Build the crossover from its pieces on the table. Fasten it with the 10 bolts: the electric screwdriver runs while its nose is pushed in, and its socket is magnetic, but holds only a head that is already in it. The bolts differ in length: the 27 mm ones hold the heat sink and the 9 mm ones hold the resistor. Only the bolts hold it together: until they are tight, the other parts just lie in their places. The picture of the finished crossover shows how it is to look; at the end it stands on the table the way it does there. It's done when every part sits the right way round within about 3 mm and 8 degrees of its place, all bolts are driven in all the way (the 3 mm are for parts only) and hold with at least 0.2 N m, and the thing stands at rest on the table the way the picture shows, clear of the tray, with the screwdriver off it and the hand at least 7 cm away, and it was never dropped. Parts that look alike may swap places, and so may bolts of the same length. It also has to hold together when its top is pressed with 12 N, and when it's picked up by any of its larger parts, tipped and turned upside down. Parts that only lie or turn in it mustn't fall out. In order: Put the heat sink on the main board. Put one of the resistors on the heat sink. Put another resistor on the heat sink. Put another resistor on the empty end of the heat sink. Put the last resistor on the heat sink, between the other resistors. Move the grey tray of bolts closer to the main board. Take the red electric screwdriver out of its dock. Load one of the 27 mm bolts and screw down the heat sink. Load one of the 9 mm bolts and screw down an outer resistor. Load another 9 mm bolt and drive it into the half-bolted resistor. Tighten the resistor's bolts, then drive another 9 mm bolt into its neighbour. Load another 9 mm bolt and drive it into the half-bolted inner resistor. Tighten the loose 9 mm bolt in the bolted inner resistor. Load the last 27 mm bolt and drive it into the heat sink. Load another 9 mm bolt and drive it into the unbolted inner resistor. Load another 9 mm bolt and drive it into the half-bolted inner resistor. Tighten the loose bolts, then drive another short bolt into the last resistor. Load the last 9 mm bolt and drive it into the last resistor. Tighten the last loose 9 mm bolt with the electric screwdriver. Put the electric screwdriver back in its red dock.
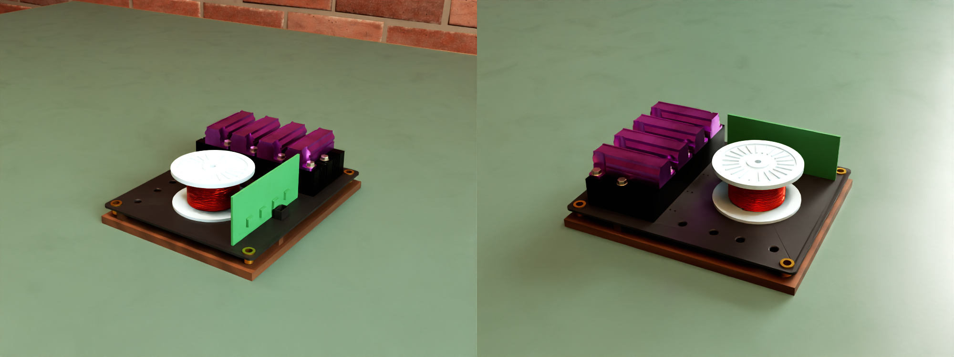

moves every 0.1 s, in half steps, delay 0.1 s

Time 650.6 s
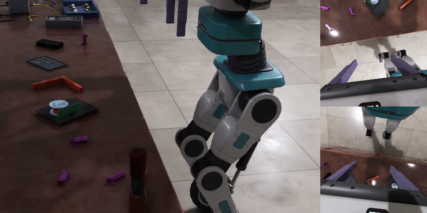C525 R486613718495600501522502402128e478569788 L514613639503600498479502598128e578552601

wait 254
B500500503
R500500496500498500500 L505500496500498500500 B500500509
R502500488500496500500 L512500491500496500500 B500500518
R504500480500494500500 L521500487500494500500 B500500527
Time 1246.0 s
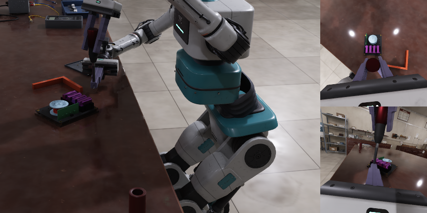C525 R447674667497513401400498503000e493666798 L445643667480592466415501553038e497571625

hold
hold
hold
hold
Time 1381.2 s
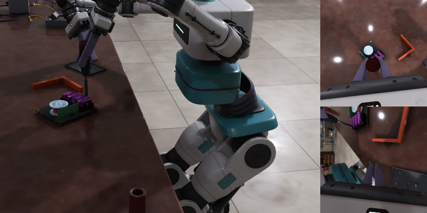C525 R441672714547576455460564565009e470637792 L440647647462592490478502597037e505579588

R511504563557564483500 L502498501
R509506562555568487500
R507512561552570492500
R507520558549570495500
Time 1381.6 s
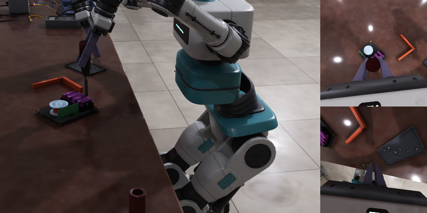C525 R443674730536588469509530595009e475630799 L440647647462592490478502597037e505579588

R504530546540562497500
R504542530532550499500
R503542515520532502500
R502532505 L500498500
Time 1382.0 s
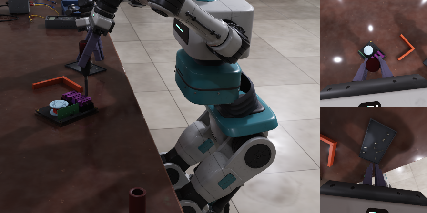C525 R443682740526595481549504587009e480629804 L440647647462592490478502597037e505579588

R499518502
R500506500501500498500
hold
hold
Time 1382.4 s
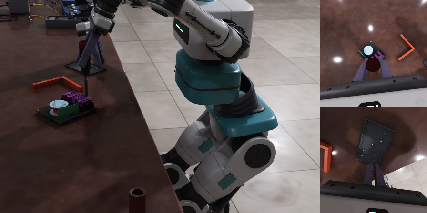C525 R443685740525595482552502586009e480630804 L440647647462592489478502597037e505579588

hold
R500500500
hold
hold
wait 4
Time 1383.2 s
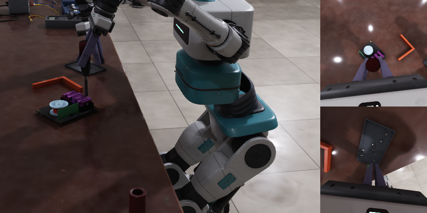C525 R443685740525595482552502586009e480630804 L440647647462592490478502597037e505579588

hold
hold
hold
hold
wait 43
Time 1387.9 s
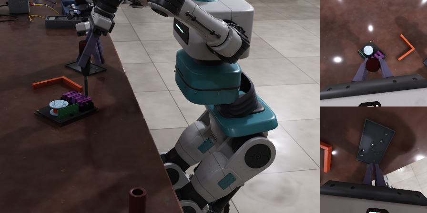C525 R443685740525595482552502586009e480630804 L440647647462592490478502597037e505579588

hold
hold
hold
hold
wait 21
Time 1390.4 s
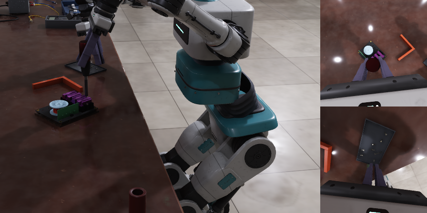C525 R443685740525595482552502586009e480630804 L440647647462592490478502597037e505579588

hold
hold
hold
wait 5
R500504500 L500500500
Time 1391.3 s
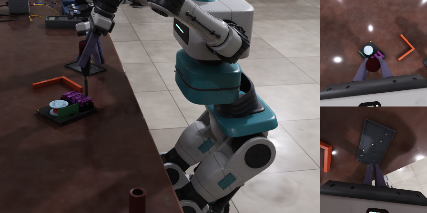C525 R443685740525595482552502586009e480630804 L440647647462592490478502597037e505579588

R500508500500498500500 L500502500
R503512499 L500504500
R503516499497498501500 L500504500
R502520501497498501500e504498505 L499502502
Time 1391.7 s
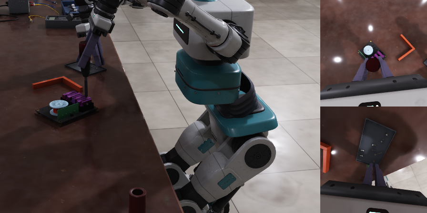C525 R444687740526595482551502586009e480630804 L440647647462592490478502597037e505579588

R500520500500498500500 L499502502e502496501
R498512499 L501500498
R500506500500500500491
L503500499
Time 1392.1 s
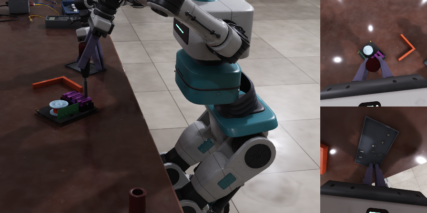C525 R444690740526595482550503587009e481630804 L440648647462592489478502597037e505579588

R499504502 L502500501
R500504500 L500500504
L496500503
hold
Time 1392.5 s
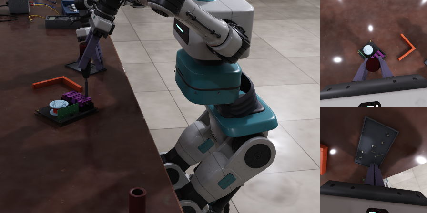C525 R444690740526595482550503587002e481630805 L440648647462592489478502597037e504579588

L497498496
L501498498501500503500
L504498500
L503498504
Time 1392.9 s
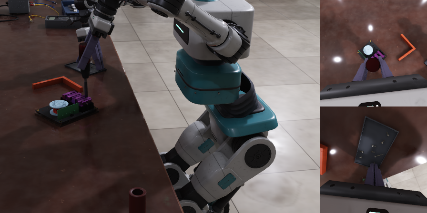C525 R444690740526595482550503587002e481630805 L440649647462592490478501597037e504579588

L499498506
L496500503
L494500499
L497498496
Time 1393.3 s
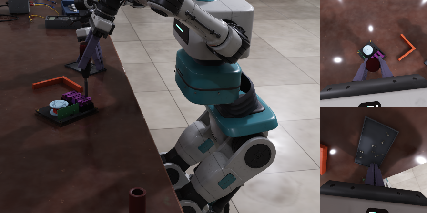C525 R444690740526595482550503587002e481630805 L440649647461592489478502597037e504579589

L503498495
L504498500
L503498506
L500502504
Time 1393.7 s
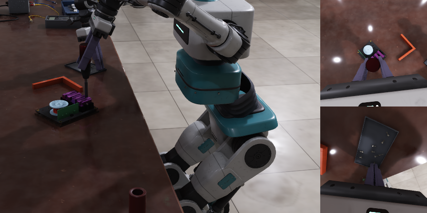C525 R444690740526595482550503587002e481630805 L440649647461592490478501597037e505580588

L497504501
L496504498
L498500499
hold
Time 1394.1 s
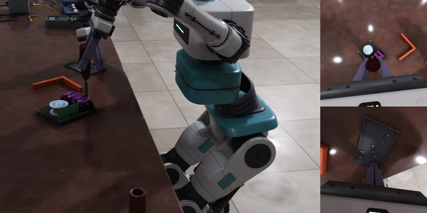C525 R444690740526595482550503587002e481630805 L440649647461592489478502597037e504580588

hold
hold
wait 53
R500498500 L500500500
R500490500 L500504500
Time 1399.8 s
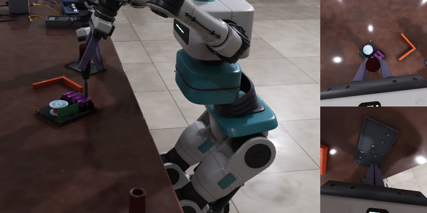C525 R444690740526595482550503587002e481630805 L440649647461592490478502597037e504580588

R498472495496492503500 L498508499
R496452482491480504500 L497514501
R490444456482462504500 L497516501
R482450429473442508500 L497514501
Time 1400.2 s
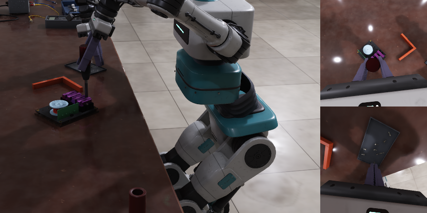C525 R443683737526594480540509591002e478628802 L440650647461592489478502597037e504580588

R475460409468432512500
R474468399465430515500 L498512499
R473474396464430516500
R474478394463432521500
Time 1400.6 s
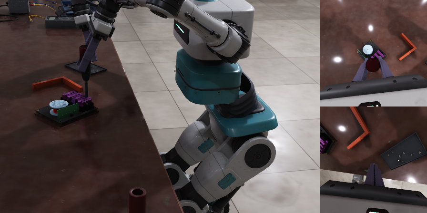C525 R438674715531591472488533594002e467629789 L440651647462592489478502597037e504580588

R473480392464434524500 L498512499
R472484393464434524500
R472488393463436525500 L497514501
R471490391464438528500
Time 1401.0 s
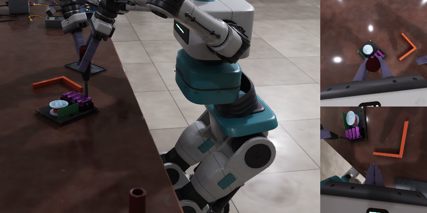C525 R433669690533587464439549562002e459632772 L440651647461592489478502597037e504580588

R473492392465438531500
R476492391464440533500 L498514499
R476498391463442534500
R476504391462442536500
